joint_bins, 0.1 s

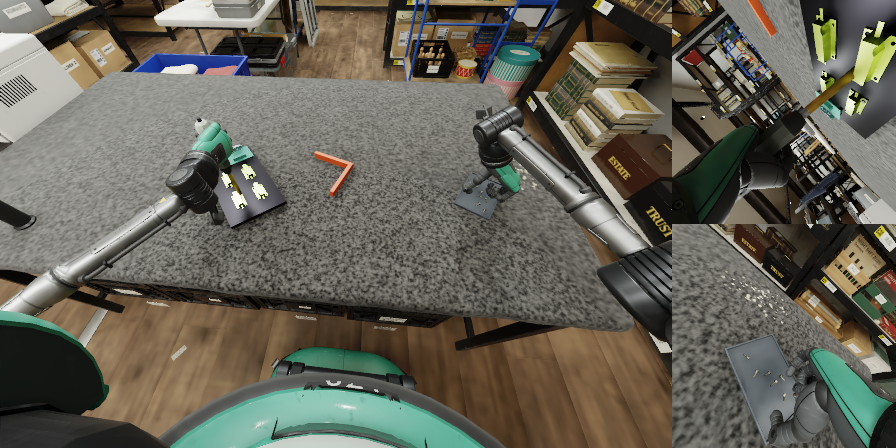R joints 59 34 -50 69 29 -102 110, 585 -328 26, -1 16 -99, 1 -99 -16, 34, tips 15 13 113, 15 80 114, 7 44 74, -10 40 66, -21 39 59. L joints 13 55 -23 118 -26 -56 -13, 564 380 174, 56 82 -8, -81 57 13, 0, tips 34 -64 103, 20 -39 66, 5 -38 66, -9 -34 62, -22 -32 60. Torso joints 231. Base. Camera 135 8 509, 55 7 -83, 10 -99 -2

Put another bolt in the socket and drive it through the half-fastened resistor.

129 130 122 131 128 127 130 19 128 133 126 128 124 125 128 128 128 128 128 128 128 128 128 128 128 128 127 128 128 128 0 128 128 128 128 128 128 128 128 128 128 128 128 128 128 128 129 128 128 128
